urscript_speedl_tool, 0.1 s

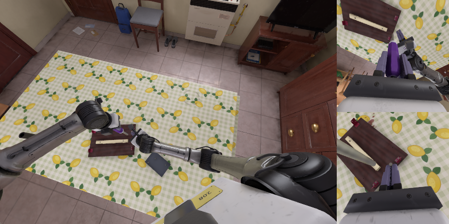R -216 767 148, -60 66 45, 60 0 80, 2. L -252 549 138, 0 100 2, 98 0 22, 29. Base. Camera 876, 0 93 36, 100 0 0

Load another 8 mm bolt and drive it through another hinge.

speedl(in_tool([0.000, 0.000, 0.000, 0.00, 0.00, 0.00]), a=5) # right
rq_move(254) # right
speedl(in_tool([0.000, 0.000, 0.000, 0.00, 0.00, -0.17]), a=5) # left
rq_move(255) # left
set_base([0.000, 0.000, 0.00])
